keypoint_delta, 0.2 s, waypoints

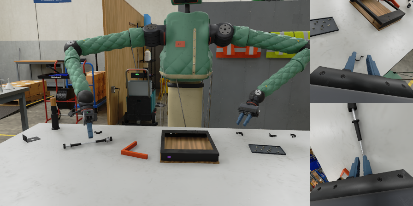R -327 430 1208, 21 83 -51, -31 56 77, 11. L 491 413 1363, -57 64 -51, -67 0 75, 31. Camera 475, 0 21 98, 100 0 0

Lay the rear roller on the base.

R498517499502499498502499497 L501500500500501500500501500
